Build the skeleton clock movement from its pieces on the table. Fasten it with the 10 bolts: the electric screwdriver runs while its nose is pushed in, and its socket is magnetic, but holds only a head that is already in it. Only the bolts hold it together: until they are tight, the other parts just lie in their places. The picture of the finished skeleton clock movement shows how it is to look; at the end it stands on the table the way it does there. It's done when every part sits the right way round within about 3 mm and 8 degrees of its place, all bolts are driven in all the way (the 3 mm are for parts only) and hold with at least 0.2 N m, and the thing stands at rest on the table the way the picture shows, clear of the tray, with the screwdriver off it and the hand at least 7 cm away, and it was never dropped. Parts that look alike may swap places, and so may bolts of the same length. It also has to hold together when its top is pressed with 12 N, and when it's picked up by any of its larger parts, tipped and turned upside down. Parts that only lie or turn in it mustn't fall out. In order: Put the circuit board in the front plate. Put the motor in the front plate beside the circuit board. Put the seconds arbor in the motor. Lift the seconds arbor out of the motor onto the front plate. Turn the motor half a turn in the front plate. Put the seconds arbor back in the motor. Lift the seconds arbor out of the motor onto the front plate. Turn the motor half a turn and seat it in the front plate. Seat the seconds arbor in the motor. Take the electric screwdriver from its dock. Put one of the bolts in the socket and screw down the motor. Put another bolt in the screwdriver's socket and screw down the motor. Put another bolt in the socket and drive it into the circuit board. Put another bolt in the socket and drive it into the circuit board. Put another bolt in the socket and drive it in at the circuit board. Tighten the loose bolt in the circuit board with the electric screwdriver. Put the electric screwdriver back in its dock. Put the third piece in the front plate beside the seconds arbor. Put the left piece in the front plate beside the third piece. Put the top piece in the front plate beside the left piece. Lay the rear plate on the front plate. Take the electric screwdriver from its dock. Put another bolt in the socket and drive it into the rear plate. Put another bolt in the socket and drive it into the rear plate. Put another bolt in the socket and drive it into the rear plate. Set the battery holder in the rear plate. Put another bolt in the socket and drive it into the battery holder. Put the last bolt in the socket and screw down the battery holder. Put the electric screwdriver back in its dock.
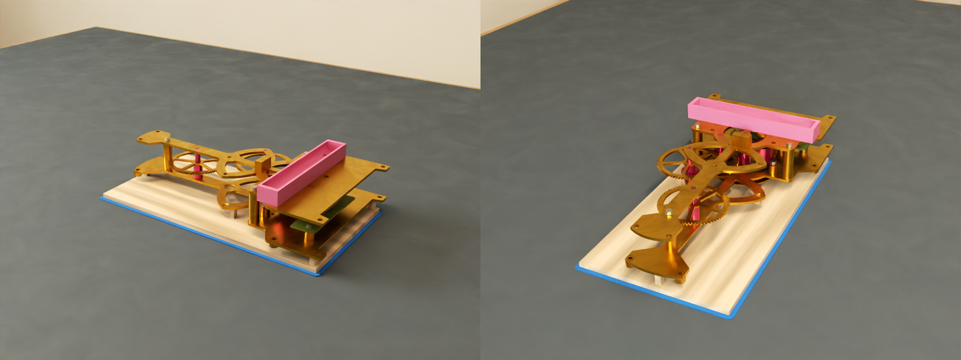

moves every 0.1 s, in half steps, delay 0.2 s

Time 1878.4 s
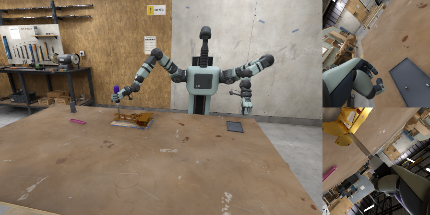C519 R411586539401514494508512401000t530553586i517530559m505530559r492527555e491516591 L632606508500600501512499599005t514473591i515448592m506463563r492466555e685526566

Rr500509488
hold
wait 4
Rr499509488e627580342
hold
R508510491t499501499
